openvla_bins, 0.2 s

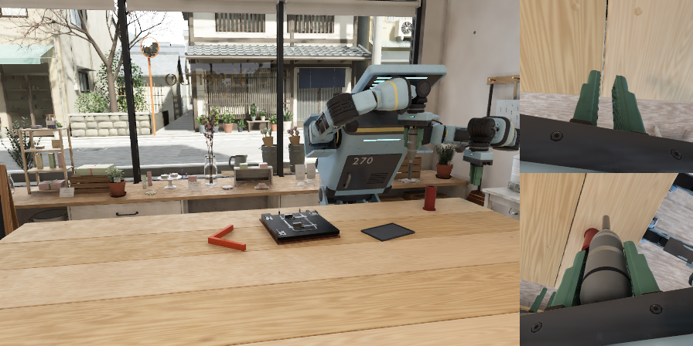R 586 -110 1318, 2 98 22, -69 -15 71, 37. L 826 33 1321, 1 98 20, 2 -20 98, 15. Base. Camera 1201, -1 -98 -21

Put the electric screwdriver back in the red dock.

128 128 128 128 128 128 62 128 128 128 128 128 128 34 128 149 128
